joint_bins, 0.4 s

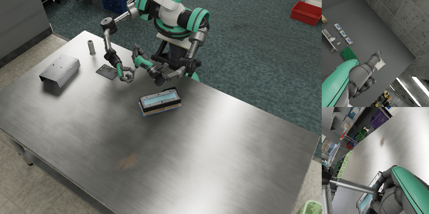R joints 87 32 -72 82 119 -36 53, 623 76 173, -32 94 -13, 90 25 -36, 0, tips 16 41 106, 19 53 108, 6 44 70, -10 41 62, -22 40 56. L joints 74 11 -7 62 131 -83 23, 588 96 394, -69 -64 32, -72 60 -36, 0, tips 66 -95 79, 21 -41 73, 5 -39 72, -11 -36 70, -29 -42 72. Torso joints 135. Base. Camera 1542 853 1349, -53 -35 -77, -54 84 -1

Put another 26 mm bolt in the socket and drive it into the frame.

125 131 133 126 131 123 122 1 126 124 130 127 133 130 128 128 128 128 128 128 128 128 128 128 128 128 128 128 128 128 0 128 128 128 128 128 128 128 128 128 128 128 128 128 128 128 128 128 128 128
